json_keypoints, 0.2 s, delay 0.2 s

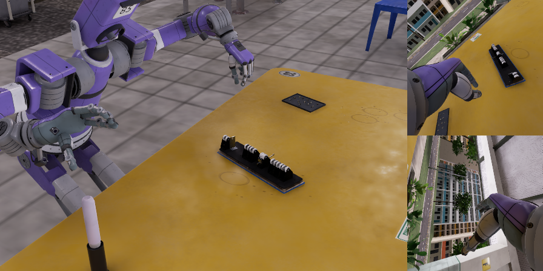R 557 -481 384, 96 -27 -10, 28 79 54, 96, tips 15 -12 123, 21 105 124, 4 106 126, -13 107 121. L 451 327 204, 0 0 -100, -99 17 0, 3, tips 15 -34 125, 16 -60 125, 6 -44 74, -10 -40 66. Base. Camera 1268 -1136 905, -49 73 -48, 84 54 -3
{"right": {"points": [442.2, -448.3, 396.1, 540.9, -527.0, 353.1, 573.4, -434.9, 415.7], "thumb": [15.0, -12.4, 122.9], "index": [20.7, 105.4, 124.3], "middle": [3.6, 106.2, 125.7], "ring": [-12.7, 106.8, 121.4]}, "left": {"points": [450.7, 327.0, 323.9, 439.7, 329.0, 203.8, 462.1, 325.1, 203.9], "thumb": [15.4, -33.9, 124.7], "index": [16.0, -59.7, 125.4], "middle": [6.1, -43.8, 74.4], "ring": [-9.9, -40.1, 65.7]}, "base": [0.0, 0.0, 0.000]}

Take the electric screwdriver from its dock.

{"right": {"points": [378.5, -471.0, 318.3, 491.9, -540.8, 311.8, 503.8, -426.7, 328.9], "thumb": [14.9, -12.8, 123.1], "index": [20.7, 104.8, 125.0], "middle": [4.4, 105.8, 126.0]}, "left": {"points": [450.7, 326.8, 323.8, 439.5, 328.8, 203.8, 462.1, 324.9, 203.8], "thumb": [15.5, -34.2, 124.6], "index": [16.1, -59.7, 125.6], "middle": [6.1, -43.9, 74.6], "ring": [-10.2, -40.0, 65.6]}}
